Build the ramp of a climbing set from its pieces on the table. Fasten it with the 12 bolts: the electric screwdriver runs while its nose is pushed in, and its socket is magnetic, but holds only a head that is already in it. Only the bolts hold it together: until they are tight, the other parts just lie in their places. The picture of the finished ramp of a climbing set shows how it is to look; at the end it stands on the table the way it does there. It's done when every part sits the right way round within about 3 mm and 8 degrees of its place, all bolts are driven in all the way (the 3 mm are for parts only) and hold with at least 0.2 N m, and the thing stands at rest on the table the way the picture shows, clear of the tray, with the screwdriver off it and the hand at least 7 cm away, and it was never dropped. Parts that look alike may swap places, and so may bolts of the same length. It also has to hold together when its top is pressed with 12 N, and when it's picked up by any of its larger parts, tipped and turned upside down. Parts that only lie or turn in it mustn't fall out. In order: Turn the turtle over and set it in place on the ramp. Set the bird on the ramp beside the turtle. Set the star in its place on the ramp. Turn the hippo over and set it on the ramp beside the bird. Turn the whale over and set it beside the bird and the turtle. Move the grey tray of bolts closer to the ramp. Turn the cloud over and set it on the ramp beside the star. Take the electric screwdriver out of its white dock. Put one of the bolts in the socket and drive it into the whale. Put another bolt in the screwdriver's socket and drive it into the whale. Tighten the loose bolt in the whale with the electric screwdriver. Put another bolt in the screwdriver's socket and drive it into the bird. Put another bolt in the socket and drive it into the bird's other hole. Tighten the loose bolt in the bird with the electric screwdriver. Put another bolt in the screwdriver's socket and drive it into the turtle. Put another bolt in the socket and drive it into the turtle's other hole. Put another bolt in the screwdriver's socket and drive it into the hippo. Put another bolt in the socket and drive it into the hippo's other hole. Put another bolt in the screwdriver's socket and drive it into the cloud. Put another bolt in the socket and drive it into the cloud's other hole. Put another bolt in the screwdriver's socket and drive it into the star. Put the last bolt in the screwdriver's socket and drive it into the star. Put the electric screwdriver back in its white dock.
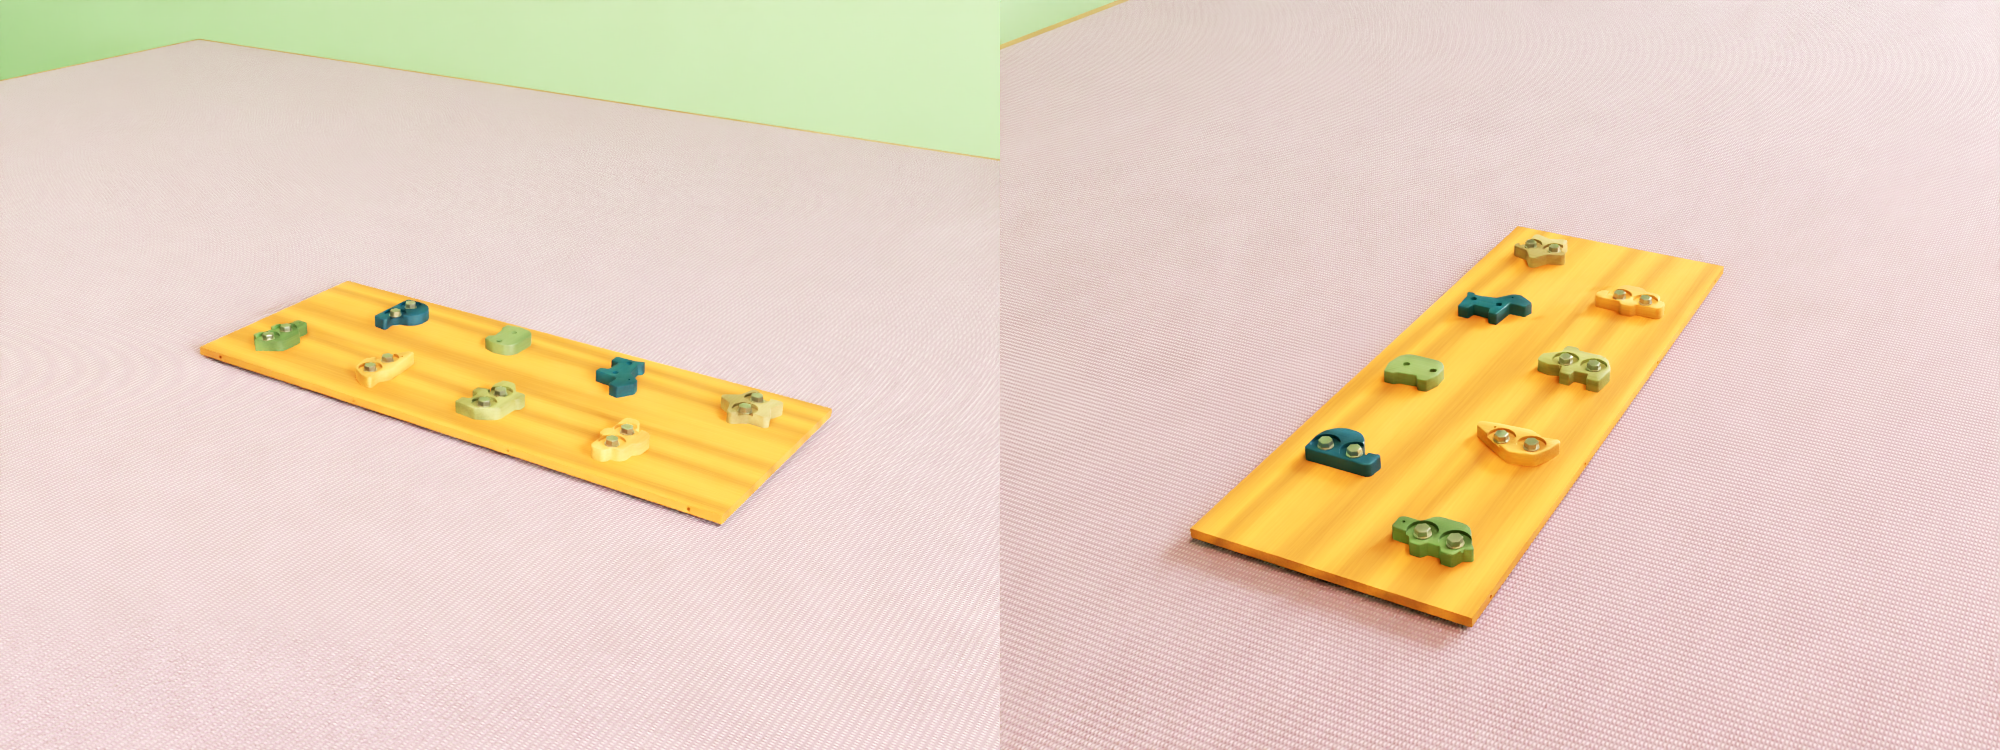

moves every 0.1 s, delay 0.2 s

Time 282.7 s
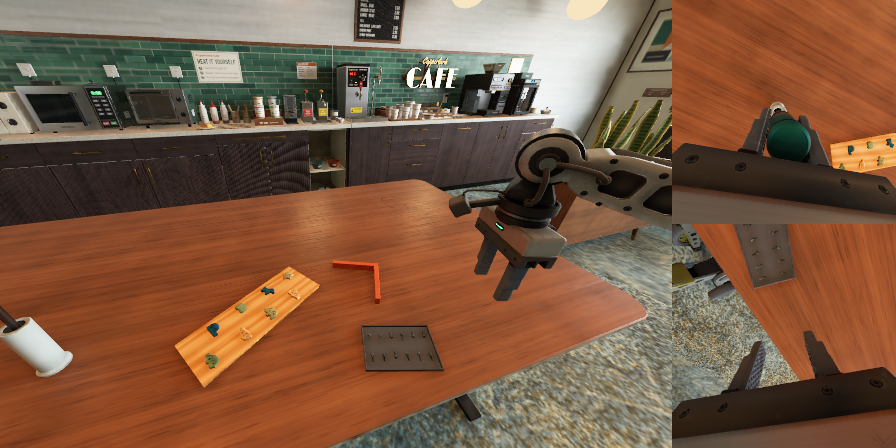C531 R566574324500600500500500600050e619534277 L363554316482594529586500551033e372530233 E490531

L499477499
L499485499
hold
hold
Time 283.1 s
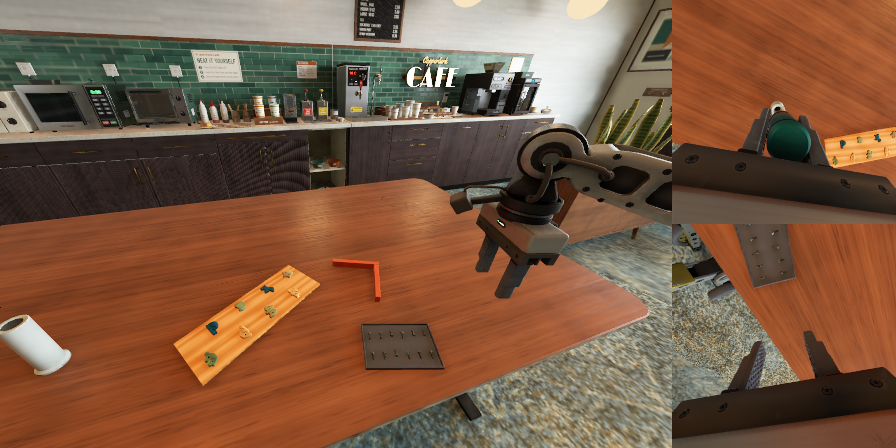C531 R566572324500600500500500600050e619534277 L363539316482594530586500551033e373523237 E490531

hold
R500500500 L500499500
hold
hold
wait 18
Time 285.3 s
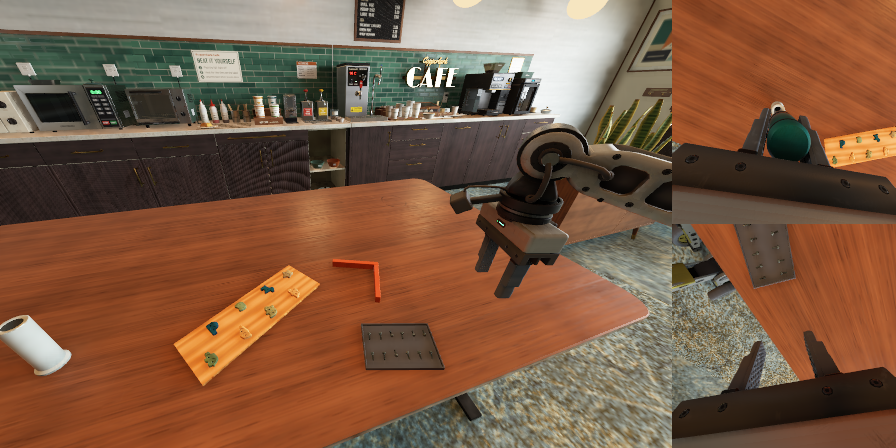C531 R566573324500600500500500600050e619534277 L363539316482594530586500551033e373523237 E490531

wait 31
R499501500500502500460
R495505500500507500500
R490510500500514500500
R484516500500524500500
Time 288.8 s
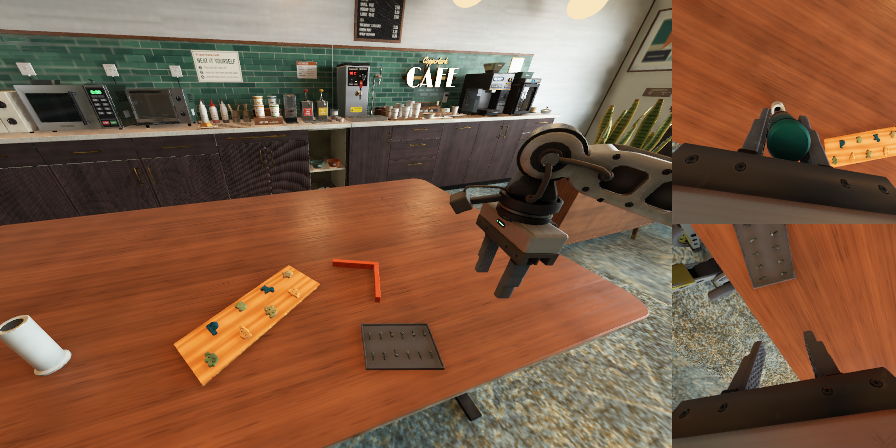C531 R566573324500600500501500600048e619534278 L363539316482594530586500551033e373523237 E490531

R478522500500533500500
R475526499500538500500
R474526499500539500500
R474525500501539500500
